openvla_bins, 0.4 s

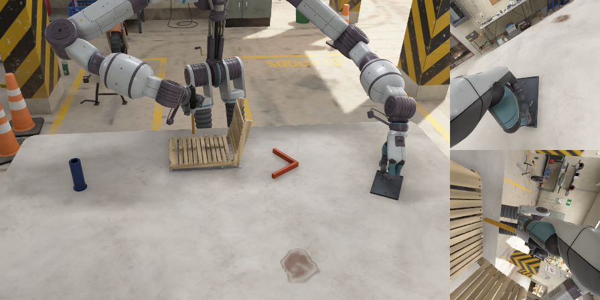R -66 -180 1745, 84 19 51, -42 -37 83, 0, tips 86 117 98, 31 58 100, 7 49 87. L 584 92 1597, -11 80 59, -3 -60 80, 2, tips 24 -42 133, 27 -74 135, 9 -55 93. Base. Camera 966, 0 -84 -54

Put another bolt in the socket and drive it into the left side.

128 129 128 128 128 128 0 128 128 128 128 128 128 128 128 128 128 128 128 128 128 128 4 128 128 128 128 128 128 128 128 128 128 128 128
